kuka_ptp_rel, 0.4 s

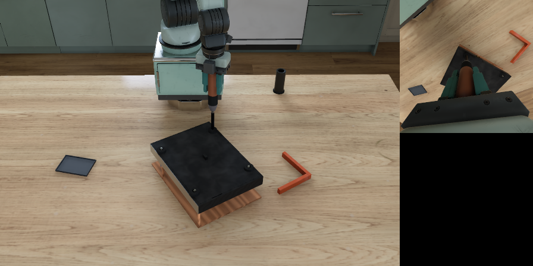R joints -19 13 0 130 0 37 39, 328 84 267, 1 0 -100, 33 94 0, 32. Camera 1460 63 1033, -77 -1 -64, -1 100 -1

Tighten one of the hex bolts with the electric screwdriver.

PTP_REL {A1 0.07, A2 0.30, A3 -0.02, A4 -0.34, A5 0.01, A6 0.04, A7 -0.10}
GRIP(0.0)
